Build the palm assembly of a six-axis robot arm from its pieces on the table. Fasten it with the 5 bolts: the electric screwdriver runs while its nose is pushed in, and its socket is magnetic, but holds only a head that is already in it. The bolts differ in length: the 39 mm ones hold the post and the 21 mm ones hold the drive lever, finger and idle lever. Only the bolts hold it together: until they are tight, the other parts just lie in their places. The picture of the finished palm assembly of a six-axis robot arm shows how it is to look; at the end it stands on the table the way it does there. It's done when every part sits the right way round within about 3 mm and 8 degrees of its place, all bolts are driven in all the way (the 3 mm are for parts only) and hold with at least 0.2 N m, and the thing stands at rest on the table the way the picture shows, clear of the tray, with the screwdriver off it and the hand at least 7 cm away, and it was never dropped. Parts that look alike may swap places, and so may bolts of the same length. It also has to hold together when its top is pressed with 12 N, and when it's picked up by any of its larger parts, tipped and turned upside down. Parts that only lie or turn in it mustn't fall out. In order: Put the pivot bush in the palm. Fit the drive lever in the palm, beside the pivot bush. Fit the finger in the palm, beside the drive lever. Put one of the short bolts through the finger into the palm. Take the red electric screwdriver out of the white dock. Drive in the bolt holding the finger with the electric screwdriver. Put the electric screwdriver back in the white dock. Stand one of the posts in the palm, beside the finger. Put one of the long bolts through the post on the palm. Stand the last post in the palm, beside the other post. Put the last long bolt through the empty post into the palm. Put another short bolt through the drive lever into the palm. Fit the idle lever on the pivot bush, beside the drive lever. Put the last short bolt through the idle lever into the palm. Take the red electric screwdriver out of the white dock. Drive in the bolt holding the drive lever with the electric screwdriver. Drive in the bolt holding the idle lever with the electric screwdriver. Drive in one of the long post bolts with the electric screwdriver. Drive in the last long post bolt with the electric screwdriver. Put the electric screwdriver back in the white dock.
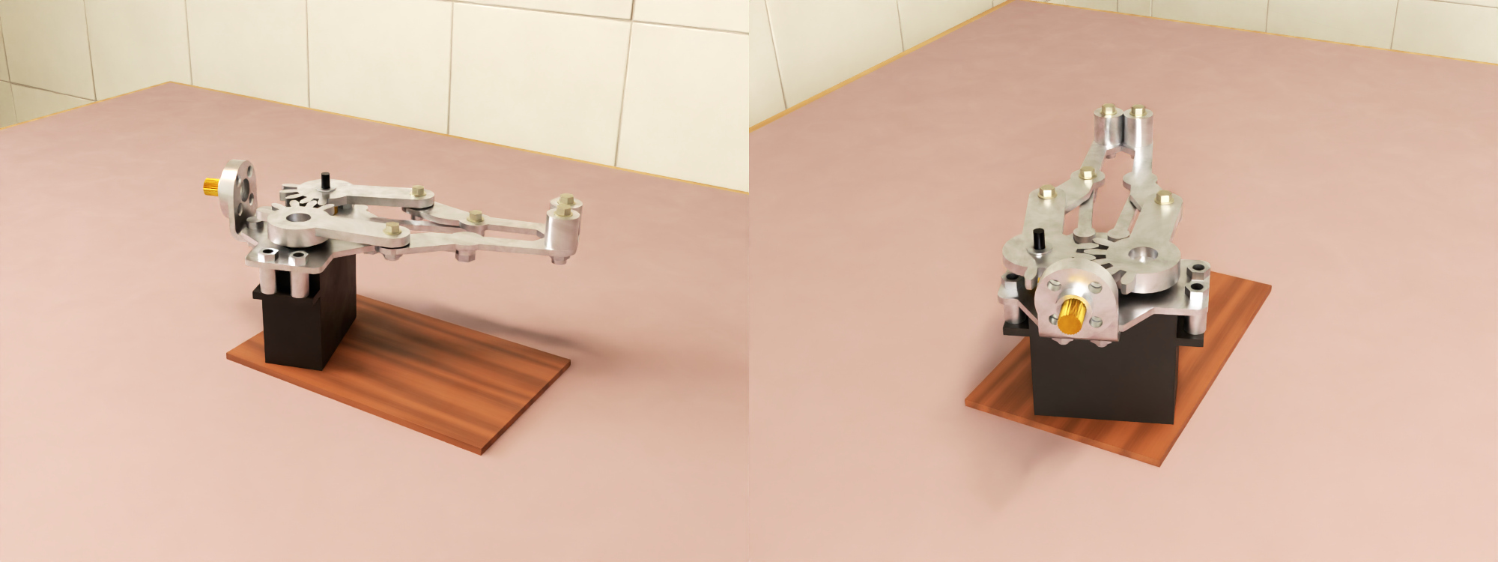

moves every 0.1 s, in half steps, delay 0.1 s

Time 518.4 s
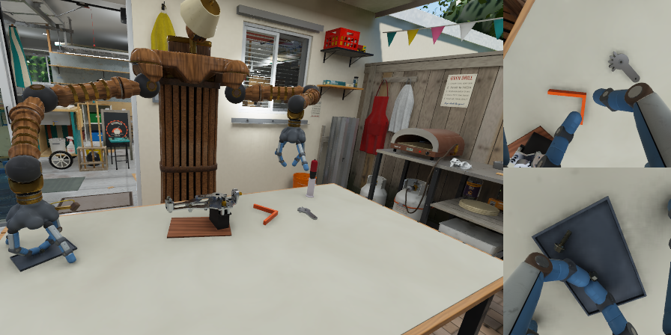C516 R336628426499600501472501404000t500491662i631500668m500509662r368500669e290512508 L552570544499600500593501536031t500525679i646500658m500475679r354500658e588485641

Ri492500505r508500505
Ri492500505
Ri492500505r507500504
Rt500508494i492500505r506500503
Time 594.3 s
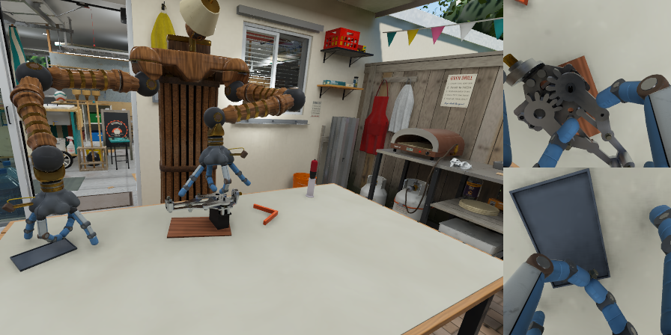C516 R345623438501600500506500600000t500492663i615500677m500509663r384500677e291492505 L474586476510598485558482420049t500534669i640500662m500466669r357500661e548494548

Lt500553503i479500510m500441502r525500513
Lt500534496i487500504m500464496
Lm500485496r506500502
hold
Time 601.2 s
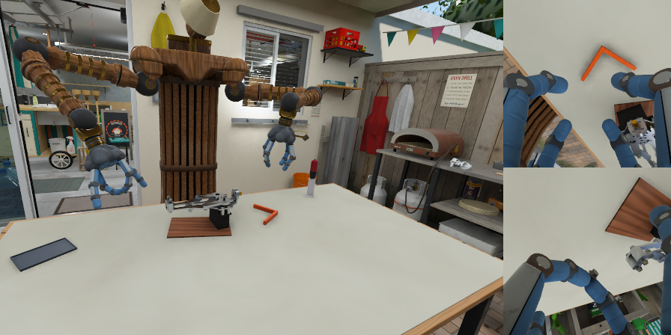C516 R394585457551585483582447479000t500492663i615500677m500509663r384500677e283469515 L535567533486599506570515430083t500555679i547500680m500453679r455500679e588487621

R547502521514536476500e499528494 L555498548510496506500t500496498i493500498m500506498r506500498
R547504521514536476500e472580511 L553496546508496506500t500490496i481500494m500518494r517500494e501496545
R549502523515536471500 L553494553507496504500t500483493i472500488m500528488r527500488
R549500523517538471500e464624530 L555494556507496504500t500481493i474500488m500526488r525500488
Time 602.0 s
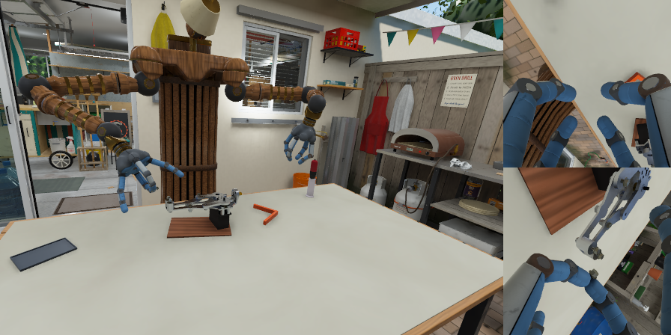C516 R417584466569566469528437428000t500492663i615500677m500509663r384500677e276502522 L561566557475595517572530437059t500541678i537500678m500462677r462500677e587486647

R556502525520536466500e514644548 L561494555508496506500
R558500527522534464500e526642553 L562494557507496504500
R558500527521532462500e535638557 L560496557507496502500
R561502528521530462500e546632560 L558496558507496502500
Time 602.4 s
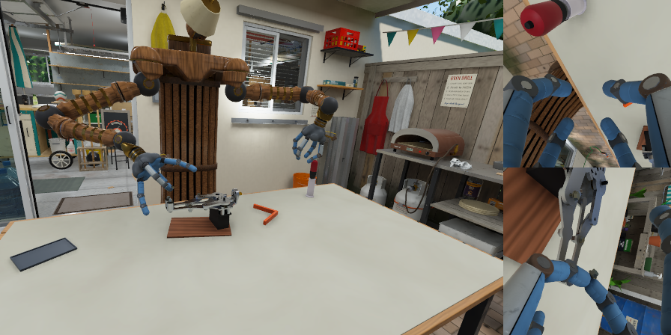C516 R431584471575553460492448415000t500492663i615500677m500509663r384500677e279533532 L574565569470593521572536441065t500543679i542500679m500458679r458500679e586486657

R563502527521530462500e557630564 L557496556509498504500
R565502527521528462500e567624568 L559496553507498502500
R567510518521528462500e577616569 L556500552507498502500
R567516506522526457500e588608569 L553500553507498502500
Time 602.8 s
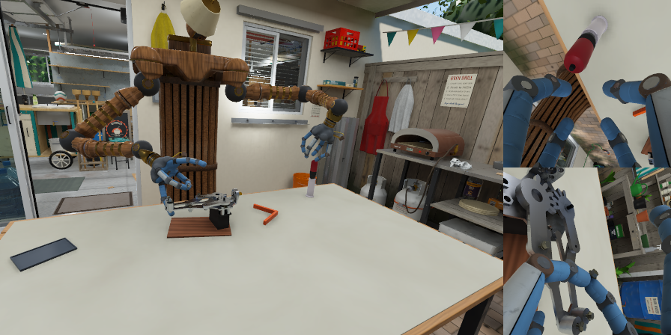C516 R445585476579538451460470413000t500492663i615500677m500509663r384500677e290561546 L588565582467591524572541445065t500543679i542500679m500458679r458500679e584485664

R566518492521524460500t500509492e588592556 L541506541
R560520475516520465500 L525516527
R547518465510514475500 L512516514
R533514469505506488500 L501508506
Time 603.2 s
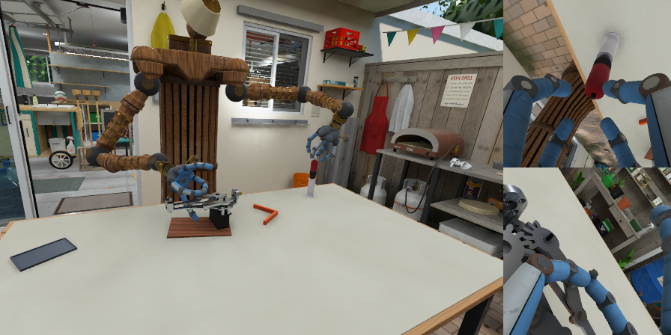C516 R460588472578523442441497419000t500492663i615500677m500509663r384500677e310582559 L596567590465590526572543446065t500543679i542500679m500458679r458500679e583485668

R518508483e528510487
R505504495500500500500
R496500499
R496498501
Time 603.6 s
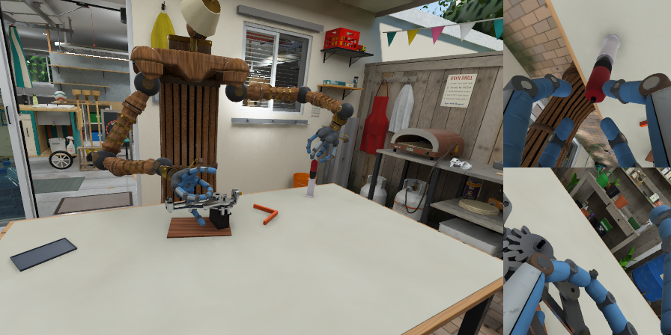C516 R464590469578522442440500420000t500492663i615500677m500509663r384500677e318586560 L596568590466590526572543446065t500543679i542500679m500458679r458500679e583486668

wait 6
L498498500
hold
hold
hold
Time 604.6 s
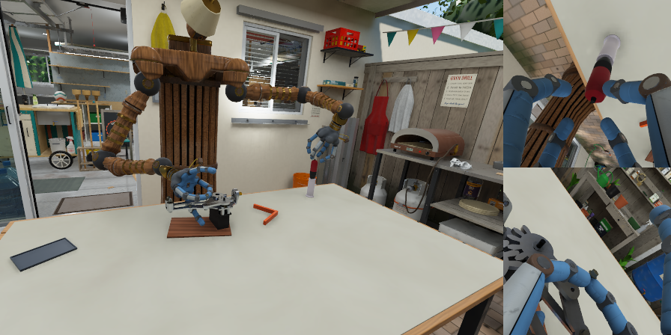C516 R464590469578522442440500420000t500492663i615500677m500509663r384500677e318586560 L596568590466590526572543446065t500543679i542500679m500458679r458500679e583486668

Rm500486488
hold
hold
hold
hold
hold
hold
hold
hold
hold
hold
hold
Rt500509493
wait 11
R498502500
R498508500
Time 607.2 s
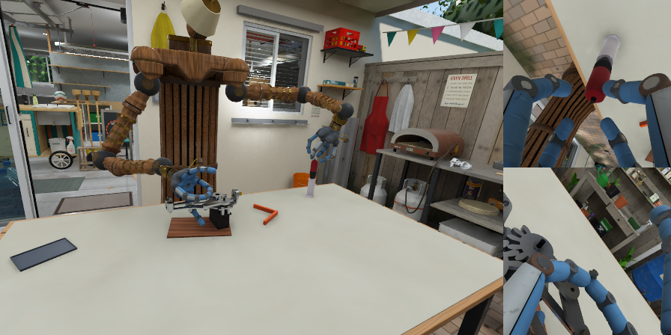C516 R464590469578522442440500420000t500492663i615500677m500509663r384500677e318586560 L596568590466590526572543446065t500543679i542500679m500458679r458500679e583486668

R497512503
R497510503
R497508503
R497508503
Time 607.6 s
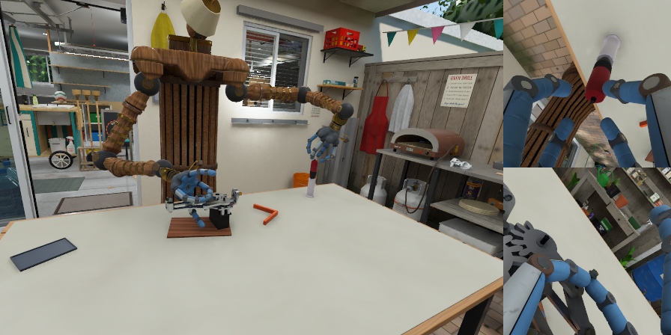C516 R464592469578522442440500420000t500492663i615500677m500509663r384500677e318587561 L596568590466590526572543446065t500543679i542500679m500458679r458500679e583486668

R496508501m500485488
R498504500
R498502500
hold
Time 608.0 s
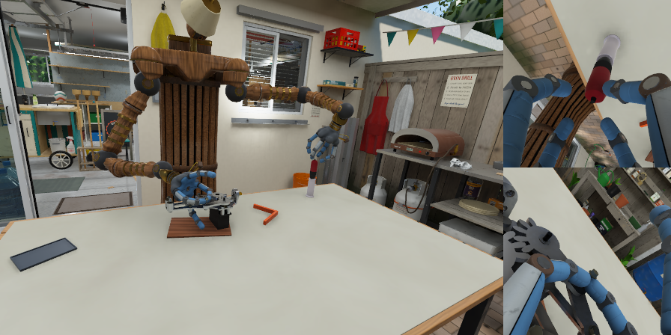C516 R463594469578522442440500420000t500492663i615500677m500509663r384500677e318587561 L596568590466590526572543446065t500543679i542500679m500458679r458500679e583486668

hold
hold
Rt500508493
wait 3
R499500502
R499502502
R498504500
R498504500
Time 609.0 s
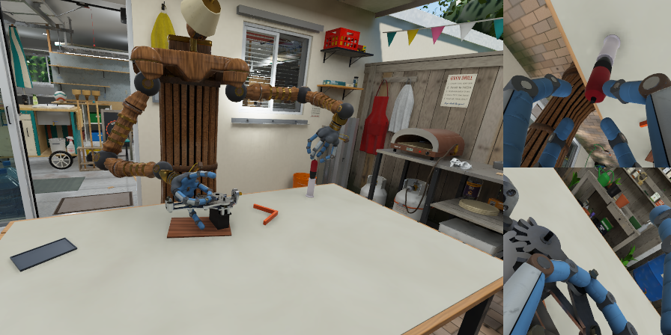C516 R464594469578522442440500420000t500492663i615500677m500509663r384500677e318587562 L596568590466590526572543446065t500543679i542500679m500458679r458500679e583486668

hold
hold
hold
R498500500
hold
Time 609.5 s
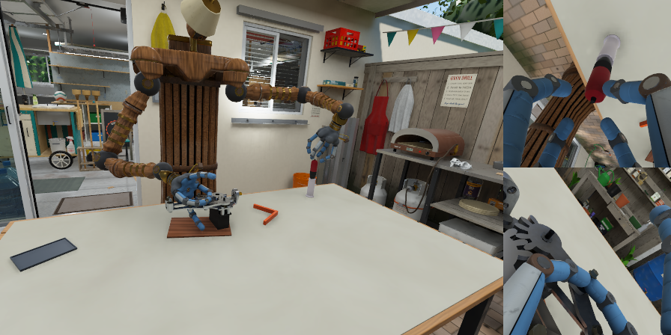C516 R464595469578522442440500420000t500492663i615500677m500509663r384500677e318587562 L596568590466590526572543446065t500543679i542500679m500458679r458500679e583486668

Rm500485487
hold
hold
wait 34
R497498503497500497500t500508494
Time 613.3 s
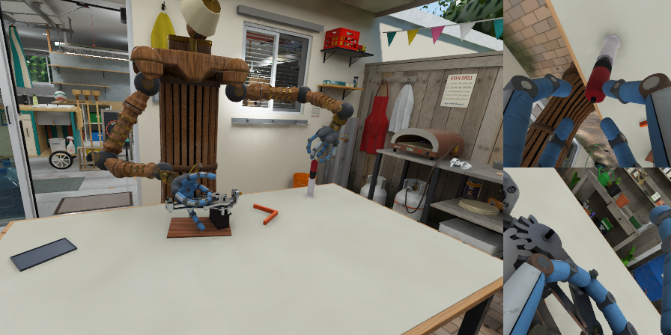C516 R464595469578522442440500420000t500492663i615500677m500509663r384500677e318587562 L596568590466590526572543446065t500543679i542500679m500458679r458500679e583486668

R497500503496500493500
R497500503494500491500
R497500503491500490500t500509493m500486488
R497500503494500491500t500505496m500491493
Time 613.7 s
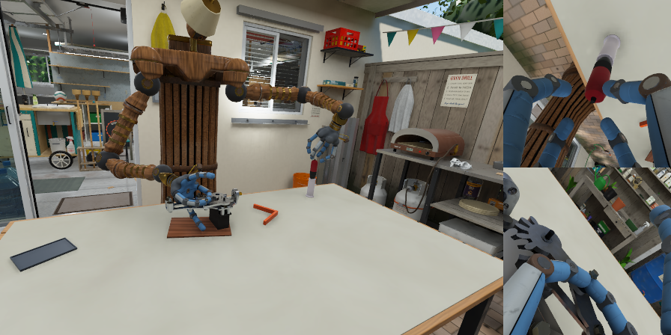C516 R463595469579517441440500420000t500493663i615500677m500509663r384500677e319589565 L596568590466590526572543446065t500543679i542500679m500458679r458500679e583486668

R498500500t500501499m500498499
R498500500t500499500m500501500
Rt500498500m500502500
Rt500497500m500503500
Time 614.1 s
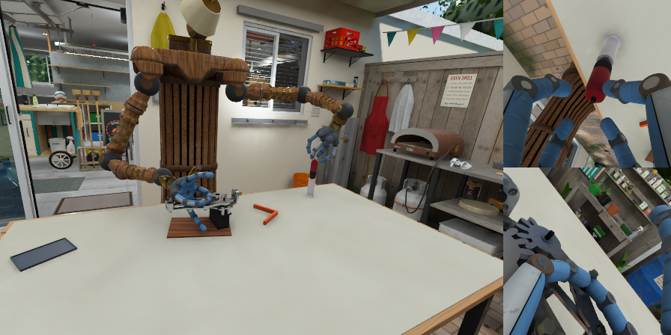C516 R463595469580513441440500420000t500492663i615500677m500509664r384500677e320590568 L596568590466590526572543446065t500543679i542500679m500458679r458500679e583486668

Rt500497500m500503500
Rt500495500i510500495m500505500r490500495
Rt500495500i517500491r481500489
Rt500496500i517500490r480500488
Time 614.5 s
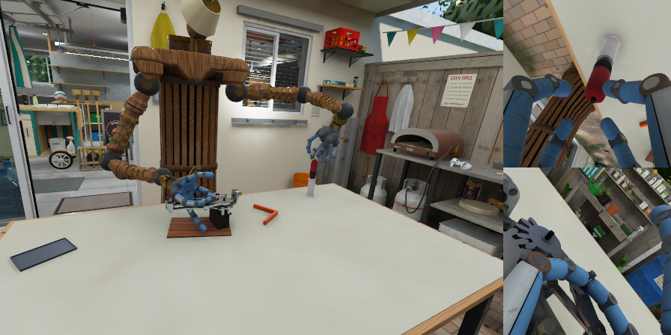C516 R463595469580513441440500420004t500488663i617500676m500513663r382500676e320590568 L596568590466590526572543446065t500543679i542500679m500458679r458500679e583486668

Ri516500489m500501500r486500492
Ri513500491r477499484
Rt500501500i509500493r476499482
Ri507500495r473499479
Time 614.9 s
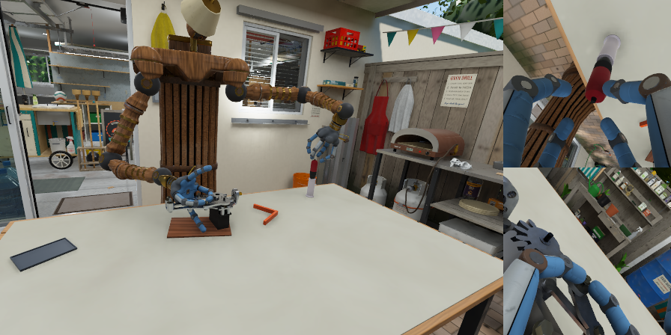C516 R464594469580512441440500420011t500485663i638500663m500515663r375501673e320590568 L596568590466590526572543446065t500543679i542500679m500458679r458500679e583486668

R491506504r472499476
R487500507t500495500i503500498m500504500r470499474
R487492505t500494500m500506500r473499477
R489484507m500505500r473499476
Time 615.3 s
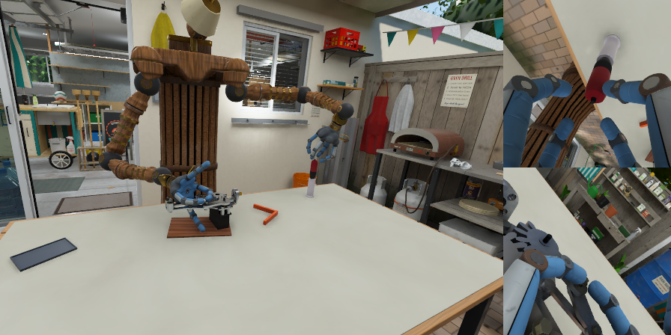C516 R463593470580511441440500420012t500484663i646500658m500516663r369500669e320590569 L596568590466590526572543446065t500543679i542500679m500458679r458500679e583486667

R495478514r472500472
R499476519r476500474
R499480519r483500481e496498499
R499486513r489500486
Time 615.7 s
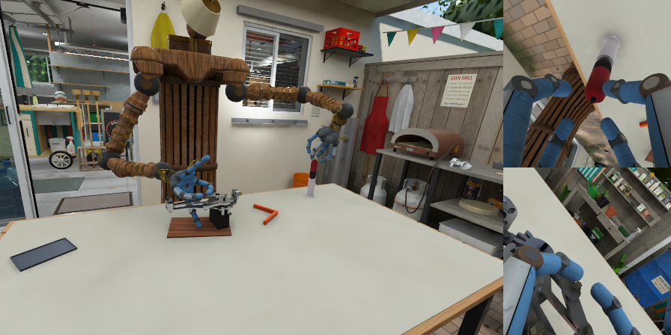C516 R462588472580512441440500420021t500480663i646500658m500521663r347500651e318589569 L596568590466590526572543446065t500543679i542500679m500458679r458500679e583486667

Rr500500501
Rr508500509
Rr510500511
R497498503r509500509
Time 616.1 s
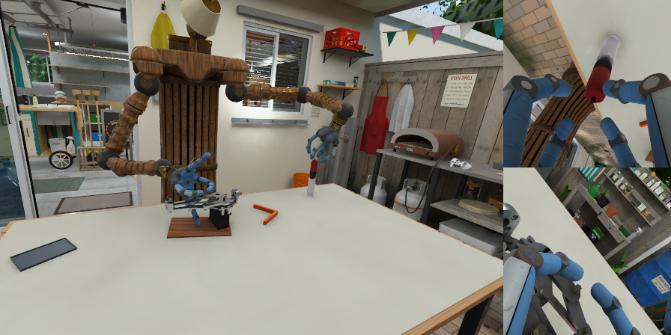C516 R462586473580513441440500420021t500480663i646500658m500521663r345500648e317589569 L596568590466590526572543446065t500543679i542500679m500458679r458500679e583486668

hold
hold
hold
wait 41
L496510501
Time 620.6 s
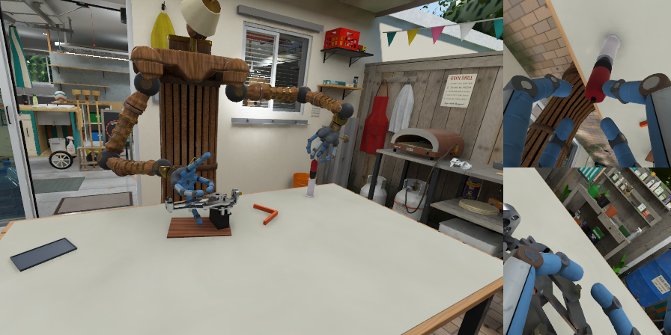C516 R462586474580513441440500420021t500480663i646500658m500521663r354500658e317589569 L596568590466590526572543446065t500543679i542500679m500458679r458500679e583486668

L498534499
L498550499e503528489
L498552499
L498546500
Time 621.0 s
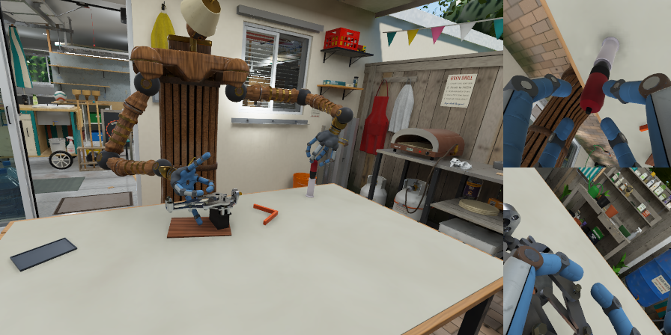C516 R462586474580513441440500420021t500480663i646500658m500521663r354500658e317589569 L596575589466590526572543446065t500543679i542500679m500458679r458500679e583490667

L499540502
L499536502
L496534501e502516491
L496528501
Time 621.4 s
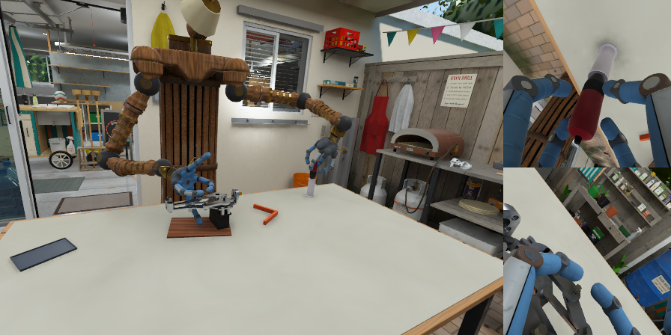C516 R462586474580513441440500420021t500480663i646500658m500521663r354500658e317589569 L596585589466590527572544446065t500543679i542500679m500458679r458500679e583496666

L498520500
L498514500
L496510501
L496506501
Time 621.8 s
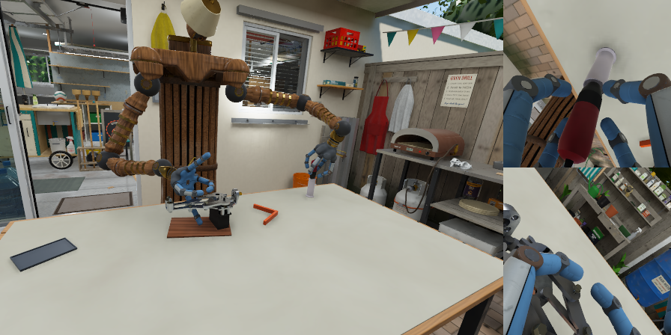C516 R462586474580513441440500420021t500480663i646500658m500521663r354500658e317589568 L596590589466590527572543446065t500543679i542500679m500458679r458500679e583498665

hold
hold
Lt500498500i498500500m500502500r502500500
Lt500493500i493500500m500507500r507500500
L499498502t500489500i488500500m500512500r512500500
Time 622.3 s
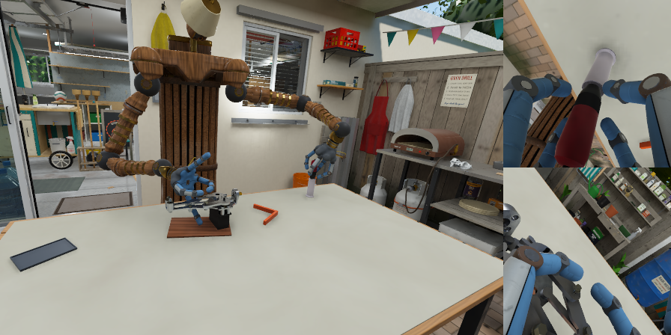C516 R462586474580513441440500420021t500480663i646500658m500521663r354500658e317589568 L596592589466590526572543446065t500542679i542500679m500458679r458500679e583499665

Lt500489500i488500500m500512500r512500500
Lt500488500i488500500m500512500r512500500
Lt500488500i488500500m500512500r512500500
Lt500497498i495500497m500505497r505500497
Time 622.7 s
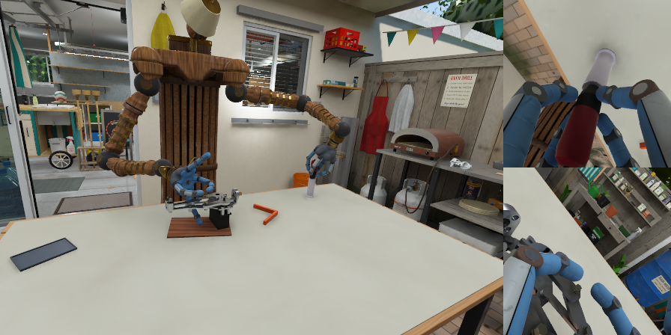C516 R462586474580513441440500420021t500480663i646500658m500521663r354500658e317589568 L596592589466590526572543446042t500531679i530500679m500469679r469500679e583499665

Lt500489492i483501489m500520488r517500489
Lt500479486i471501480m500532478r529500480
Lt500476485i468500479m500533478r531499479
Lm500532480r530499481
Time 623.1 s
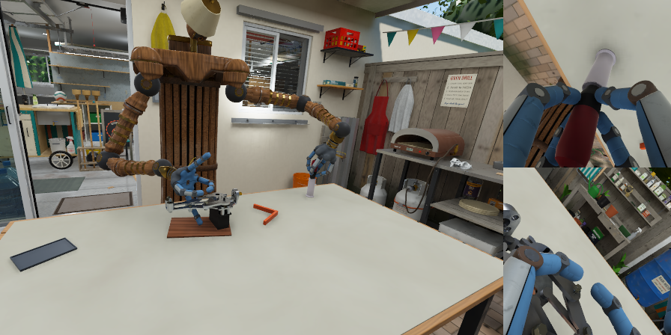C516 R462586474580513441440500420021t500480663i646500658m500521663r354500658e317589568 L596592590466590526572543446035t500528678i525500678m500474678r475501677e583499665

Li469500480m500531480
hold
hold
hold
hold
Lr529499482
hold
hold
hold
hold
hold
hold
hold
hold
hold
hold
hold
hold
hold
hold
hold
hold
Lr528499482
hold
Li470501480
Lr528499483
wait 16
Lt500476485
hold
hold
hold
hold
hold
hold
Lr527499484
hold
